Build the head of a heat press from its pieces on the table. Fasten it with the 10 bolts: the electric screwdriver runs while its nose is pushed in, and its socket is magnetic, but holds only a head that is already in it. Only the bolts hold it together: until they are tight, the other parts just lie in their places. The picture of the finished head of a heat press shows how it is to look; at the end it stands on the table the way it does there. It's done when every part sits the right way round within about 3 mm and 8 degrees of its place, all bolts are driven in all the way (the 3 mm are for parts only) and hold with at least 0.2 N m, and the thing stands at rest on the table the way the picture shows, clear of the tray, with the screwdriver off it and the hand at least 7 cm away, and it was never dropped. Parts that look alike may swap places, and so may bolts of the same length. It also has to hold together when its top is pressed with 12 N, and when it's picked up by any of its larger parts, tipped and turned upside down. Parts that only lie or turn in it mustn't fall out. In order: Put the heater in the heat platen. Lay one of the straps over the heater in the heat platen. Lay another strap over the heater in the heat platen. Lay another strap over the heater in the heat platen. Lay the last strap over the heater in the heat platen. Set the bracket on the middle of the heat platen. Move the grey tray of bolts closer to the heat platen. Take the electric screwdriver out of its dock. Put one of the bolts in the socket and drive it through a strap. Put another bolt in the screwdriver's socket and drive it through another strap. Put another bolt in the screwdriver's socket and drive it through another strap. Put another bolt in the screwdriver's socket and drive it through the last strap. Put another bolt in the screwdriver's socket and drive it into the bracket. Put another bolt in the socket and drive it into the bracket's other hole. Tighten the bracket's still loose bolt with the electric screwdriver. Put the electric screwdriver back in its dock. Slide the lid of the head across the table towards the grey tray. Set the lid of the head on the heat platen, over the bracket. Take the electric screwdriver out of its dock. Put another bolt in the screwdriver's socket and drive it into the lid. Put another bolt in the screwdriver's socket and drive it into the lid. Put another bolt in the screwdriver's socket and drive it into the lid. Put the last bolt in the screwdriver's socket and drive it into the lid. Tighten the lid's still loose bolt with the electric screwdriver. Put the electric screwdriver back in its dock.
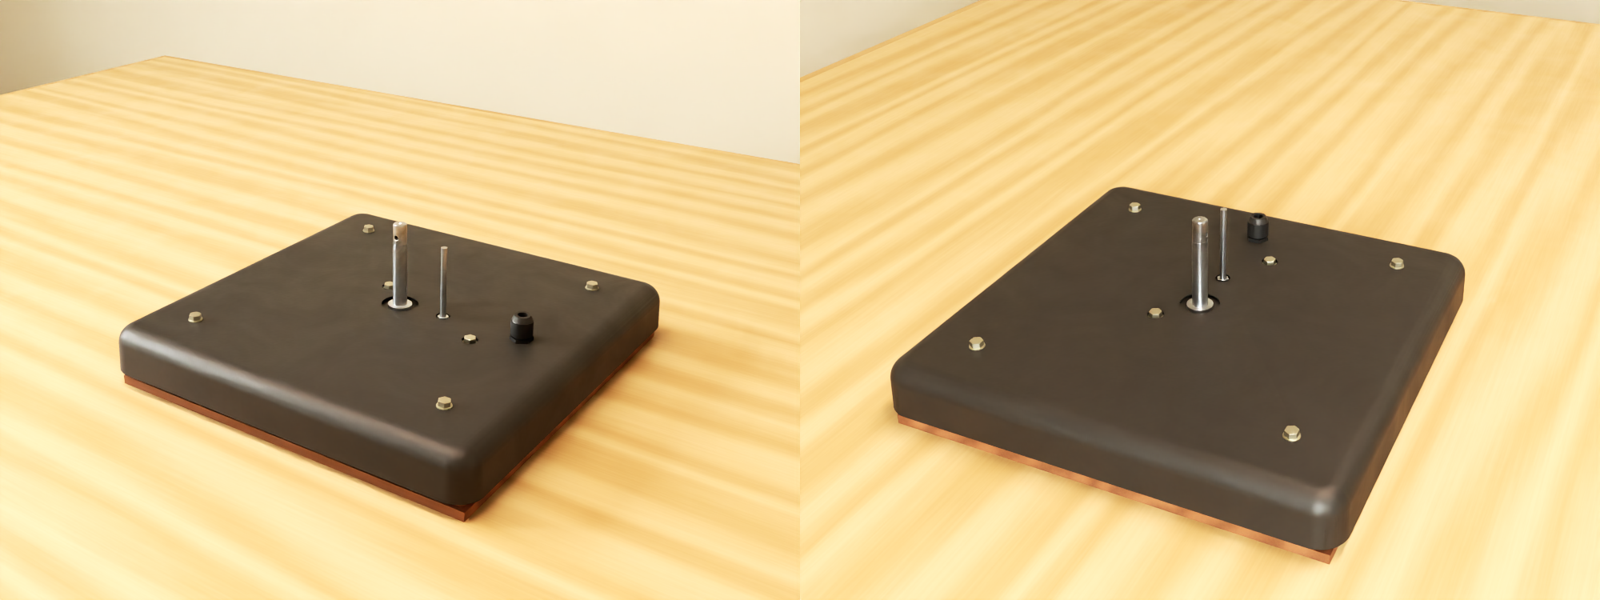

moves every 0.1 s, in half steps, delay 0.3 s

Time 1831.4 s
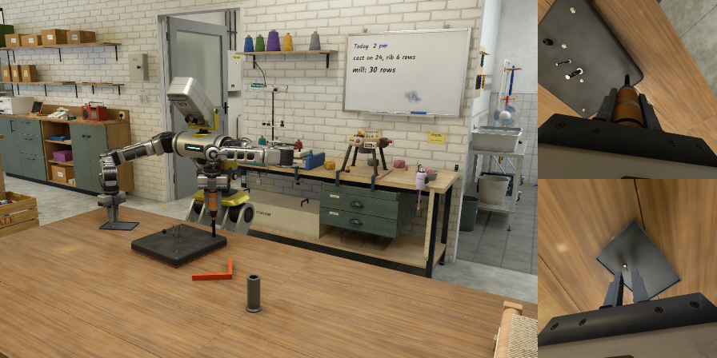C513 R328657703500600499559501581015e304599771 L446624649500600500600500502035e514576672

hold
hold
hold
hold
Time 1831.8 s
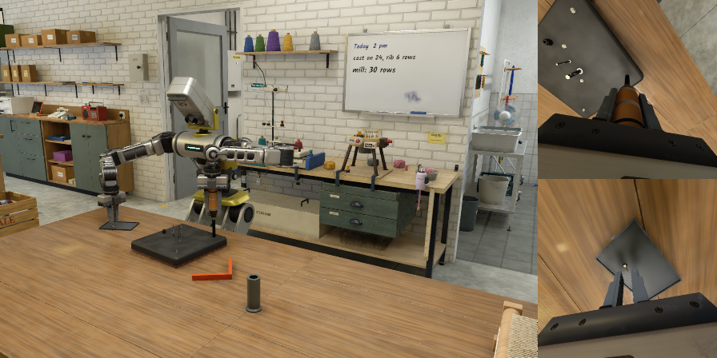C513 R328657703500600499559501581015e304599771 L446624649500600500600500502035e514576672

hold
hold
hold
hold
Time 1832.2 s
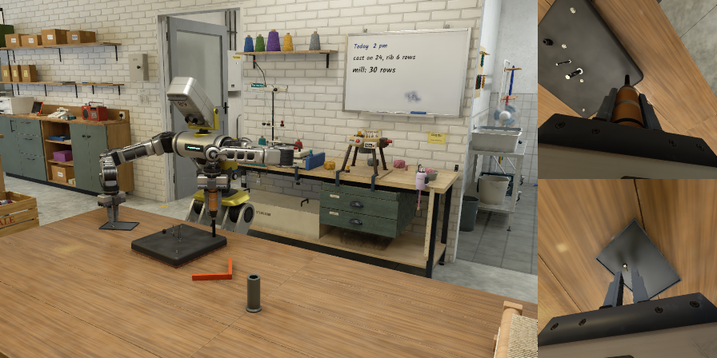C513 R328657703500600499559501581015e304599771 L446624649500600500600500502035e514576672

hold
hold
hold
hold
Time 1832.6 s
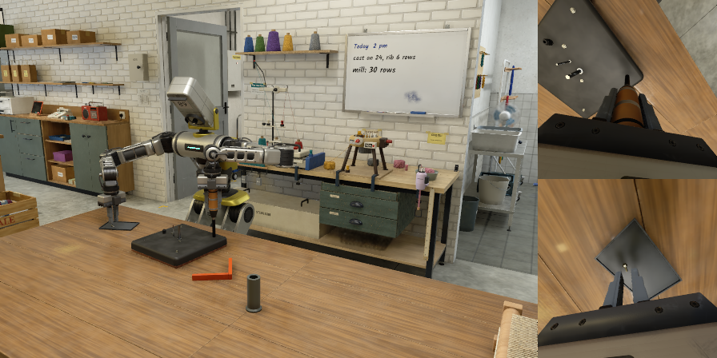C513 R328657703500600499559501581015e304599771 L446624649500600500600500502035e514576672

hold
hold
hold
hold
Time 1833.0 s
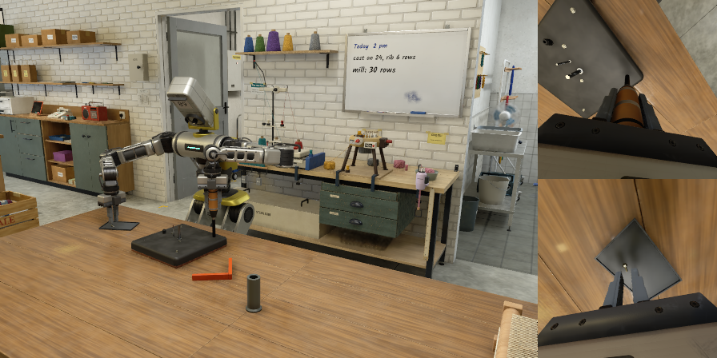C513 R328657703500600499559501581015e304599771 L446624649500600500600500502035e514576672

hold
hold
hold
hold
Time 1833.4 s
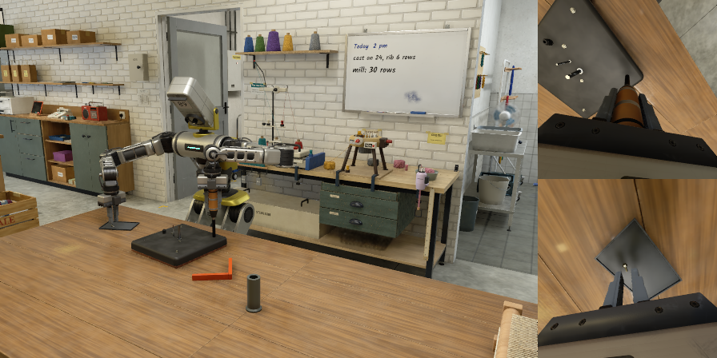C513 R328657703500600499559501581015e304599771 L446624649500600500600500502035e514576672

hold
hold
hold
hold
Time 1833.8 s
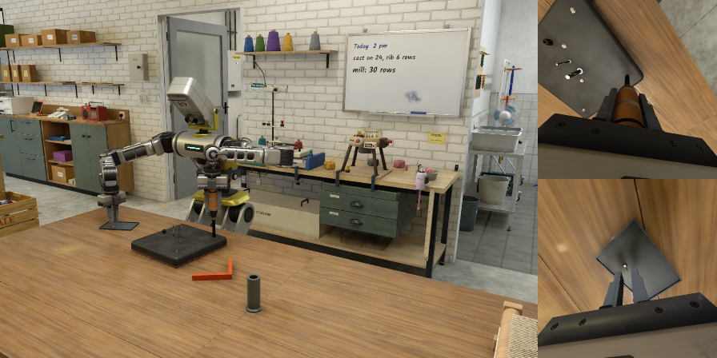C513 R328657703500600499559501581015e304599771 L446624649500600500600500502035e514576672

hold
hold
hold
R500502500500500500494 L500506500
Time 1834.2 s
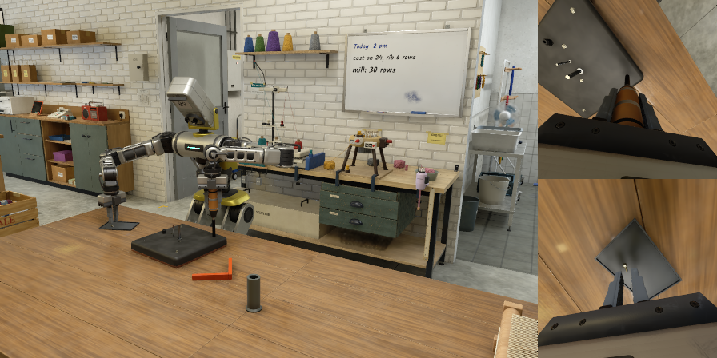C513 R328657703500600499559501581015e304599771 L446624649500600500600500501035e514576672

R501514497500494500500 L500496500
R500526496500488500500 L500482500
R500528496e502504495 L495468503
R501522497500496500500 L486450504
